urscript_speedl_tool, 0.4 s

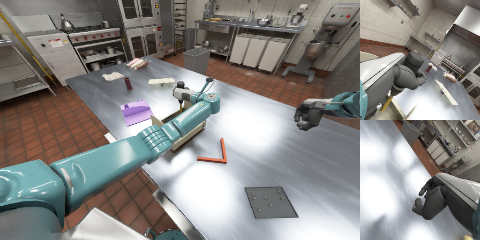R 427 319 300, 0 100 0, 36 0 93, 2, tips 18 34 107, 18 59 108, 7 43 74. L -6 323 566, -17 25 95, 99 5 16, 0, tips 15 -44 122, 21 -48 125, 5 -41 121. Base. Head 21 45. Camera 528, 0 70 71, 100 0 0

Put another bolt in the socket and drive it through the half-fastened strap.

speedl(in_tool([0.000, 0.000, 0.000, 0.00, 0.00, 0.00]), a=5) # right
rq_move(248) # right
set_thumb([0.000, 0.000, 0.000]) # right
set_index([0.000, 0.000, 0.000]) # right
set_middle([0.000, 0.000, 0.000]) # right
speedl(in_tool([0.180, -0.011, -0.049, 0.00, 0.00, 0.00]), a=5) # left
rq_move(255) # left
set_thumb([0.000, 0.000, 0.000]) # left
set_index([0.000, 0.000, 0.000]) # left
set_middle([0.000, 0.000, 0.000]) # left
set_base([0.000, 0.000, 0.000])
set_head([0.00, 0.00])
